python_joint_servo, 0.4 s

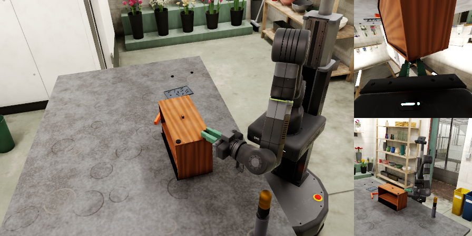R joints -19 48 101 -72 101 -29, 515 -86 195, -3 -100 -1, 100 -3 0, 18. Torso joints 355. Base. Camera 1143 447 867, -55 -60 -59, -69 72 -8
arm.servo_j([-0.326, 0.836, 1.765, -1.254, 1.755, -0.512])
arm.gripper.move(0.018)
torso.move(0.355)
base.move(0.000, 0.000, 0.000)

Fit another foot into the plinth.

arm.servo_j([-0.326, 0.843, 1.765, -1.253, 1.753, -0.507])
arm.gripper.move(0.033)
